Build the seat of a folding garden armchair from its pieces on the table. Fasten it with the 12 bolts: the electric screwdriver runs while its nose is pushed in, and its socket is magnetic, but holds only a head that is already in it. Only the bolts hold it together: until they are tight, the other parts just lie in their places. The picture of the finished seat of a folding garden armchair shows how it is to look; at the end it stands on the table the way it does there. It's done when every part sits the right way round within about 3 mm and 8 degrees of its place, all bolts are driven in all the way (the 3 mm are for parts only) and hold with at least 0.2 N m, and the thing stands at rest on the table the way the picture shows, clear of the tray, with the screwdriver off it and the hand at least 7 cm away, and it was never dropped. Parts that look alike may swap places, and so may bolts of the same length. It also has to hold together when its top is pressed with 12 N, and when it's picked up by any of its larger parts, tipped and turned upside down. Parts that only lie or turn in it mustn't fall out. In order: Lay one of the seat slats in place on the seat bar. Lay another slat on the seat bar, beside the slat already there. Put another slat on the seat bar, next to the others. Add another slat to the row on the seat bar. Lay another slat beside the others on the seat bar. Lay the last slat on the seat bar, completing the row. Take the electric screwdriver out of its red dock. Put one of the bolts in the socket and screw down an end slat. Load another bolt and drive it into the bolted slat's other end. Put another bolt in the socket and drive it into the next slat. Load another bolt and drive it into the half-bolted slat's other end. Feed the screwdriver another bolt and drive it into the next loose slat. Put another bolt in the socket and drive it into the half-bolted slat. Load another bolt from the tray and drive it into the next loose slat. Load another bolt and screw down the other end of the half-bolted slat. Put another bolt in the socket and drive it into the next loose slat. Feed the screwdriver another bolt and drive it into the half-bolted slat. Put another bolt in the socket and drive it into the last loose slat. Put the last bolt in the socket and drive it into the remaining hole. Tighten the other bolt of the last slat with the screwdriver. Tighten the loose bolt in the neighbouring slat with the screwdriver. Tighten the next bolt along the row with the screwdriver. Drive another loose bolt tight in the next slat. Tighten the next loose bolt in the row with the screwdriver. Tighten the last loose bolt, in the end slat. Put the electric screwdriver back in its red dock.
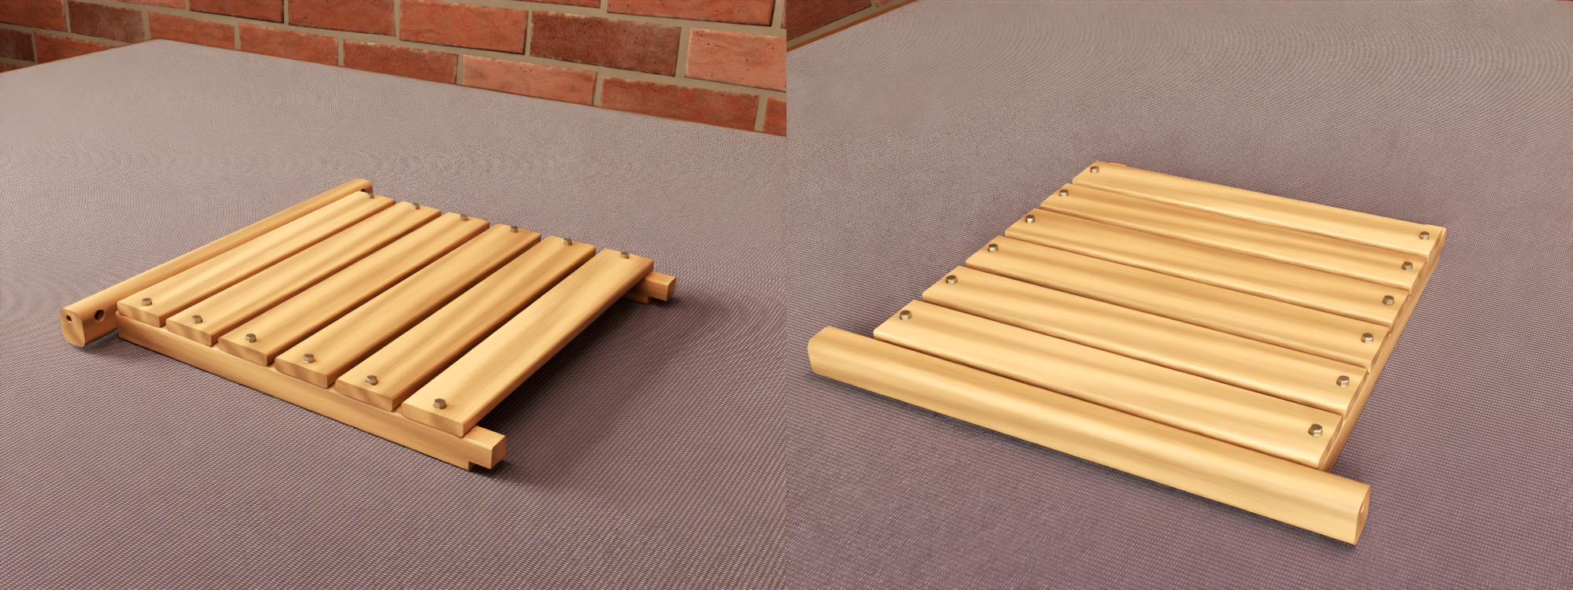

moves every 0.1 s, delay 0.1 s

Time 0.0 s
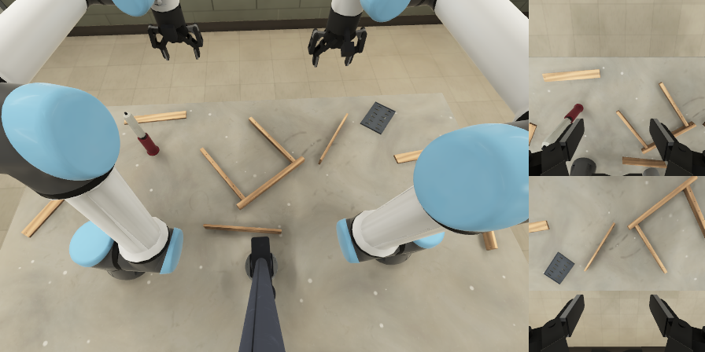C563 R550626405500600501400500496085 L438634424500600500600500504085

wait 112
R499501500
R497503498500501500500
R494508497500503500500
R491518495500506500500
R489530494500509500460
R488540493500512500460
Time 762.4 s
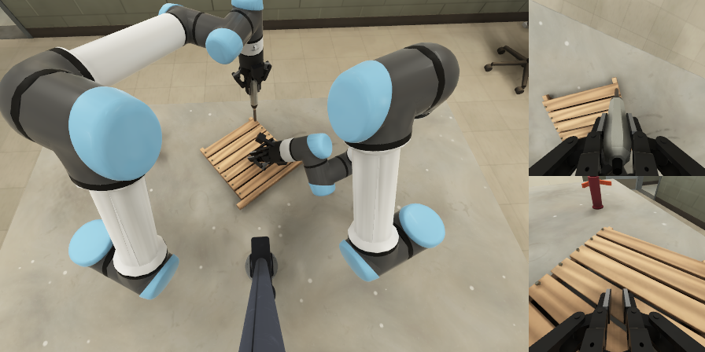C563 R490699372428563527535500594015 L492660417501600501591499541027

L501500503
L498500503
L496500501
L496500498
L499501495
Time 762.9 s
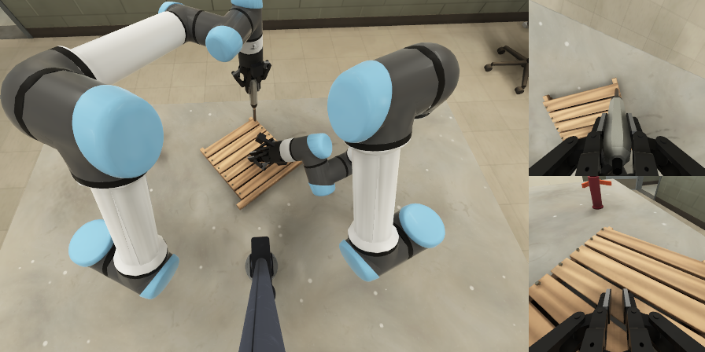C563 R490699372428563527535500594015 L492660417501600500591499541027

L501501496
L503501500
hold
L501502501
L500503501
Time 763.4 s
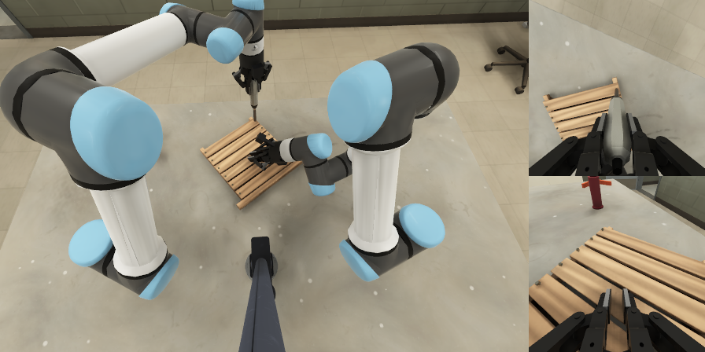C563 R490699372428563527535500594015 L492660417500600500591500541027

L500504501
hold
L500504500
L500504500
hold
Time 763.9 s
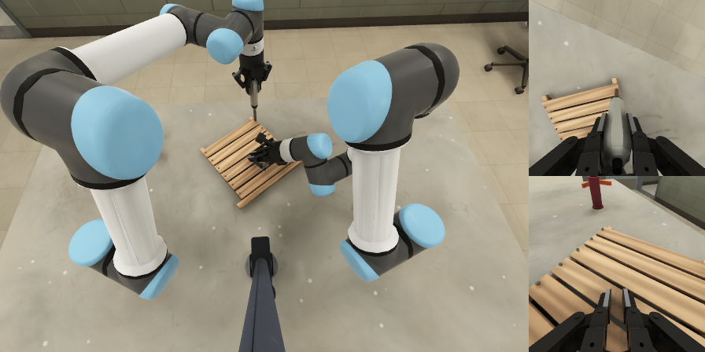C563 R490699372428563527535500594015 L492661417501600500591499541027

L500504500
hold
hold
hold
hold
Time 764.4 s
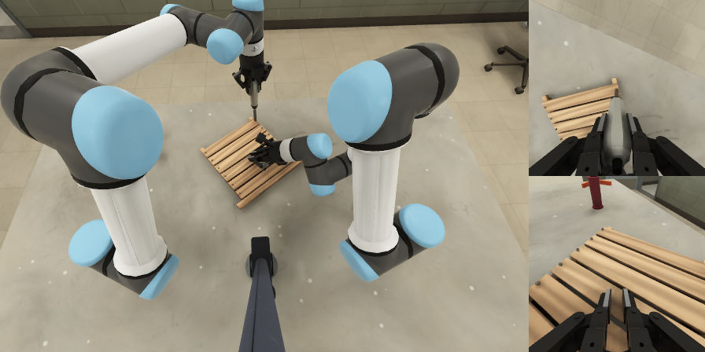C563 R490699372428563527535500594015 L492661417501600500591499541027

hold
L500504500
hold
hold
hold
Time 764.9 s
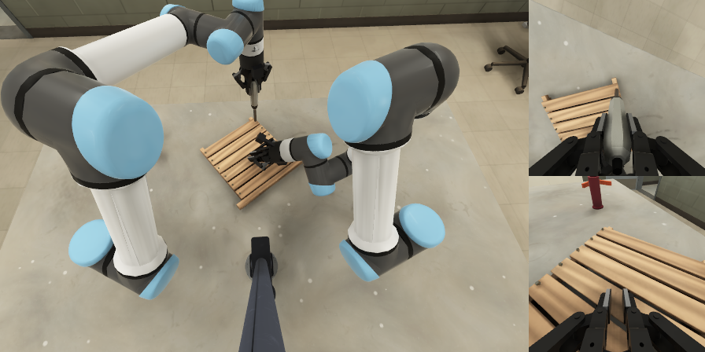C563 R490699372428563527535500594015 L492661417501600500591499541027

hold
hold
hold
hold
hold
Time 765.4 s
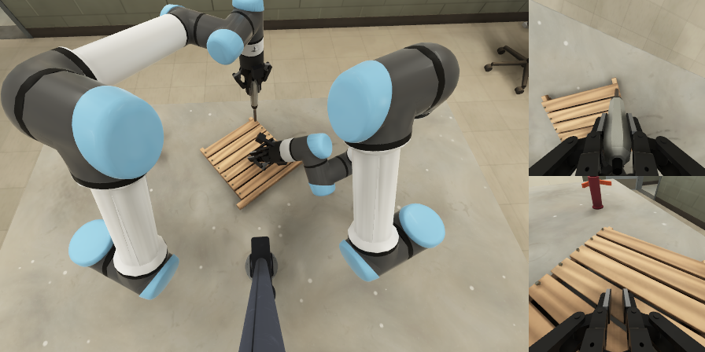C563 R490699372428563527535500594015 L492661417501600500591499541027

hold
hold
hold
hold
hold
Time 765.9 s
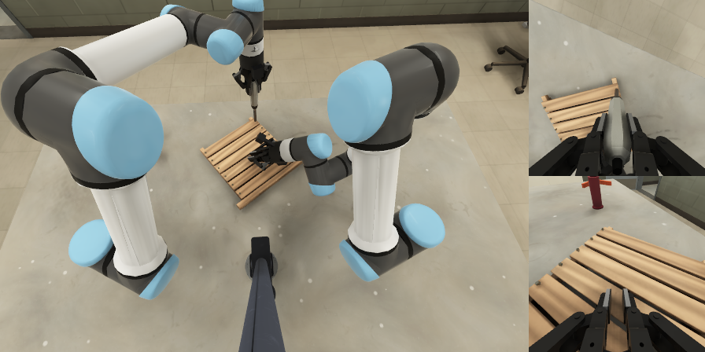C563 R490699372428563527535500594015 L492661417501600500591499541027

hold
hold
hold
hold
hold
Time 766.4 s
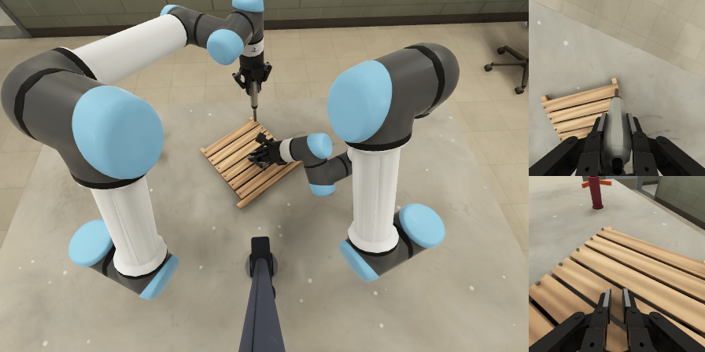C563 R490699372428563527535500594015 L492661417501600500591499541027

hold
L500503500
hold
hold
L500503500
